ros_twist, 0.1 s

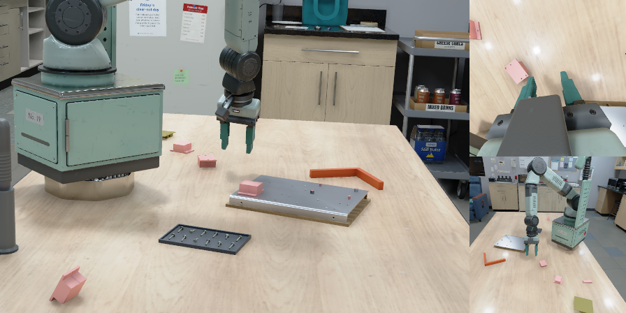R 74 370 69, -22 22 -95, 83 56 -6, 51. Camera 1439 -890 502, -71 66 -24, 67 74 4

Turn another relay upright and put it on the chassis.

twist: {linear: {x: -0.209, y: -0.064, z: -0.006}, angular: {x: 0.24, y: 0.01, z: 1.00}}
gripper: {position: 0.051}
